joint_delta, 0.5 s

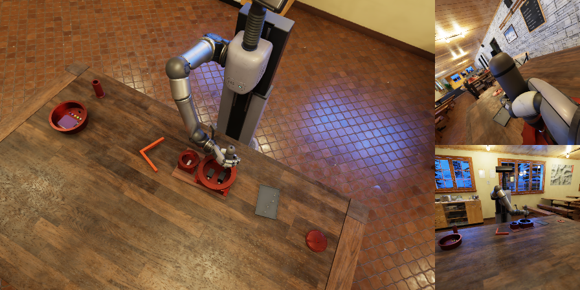R joints 112 4 26 104 100 -56 -91, 403 164 163, -49 85 -17, 87 50 2, 0, tips 14 44 99, 18 47 104, 4 43 102, -10 43 101. Torso joints 740. Base. Camera 977 258 1168, -50 -17 -85, -47 88 10

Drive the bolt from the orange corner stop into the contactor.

R493499500494499499501500t504516491i499482491m500498499r499499500 B500500500
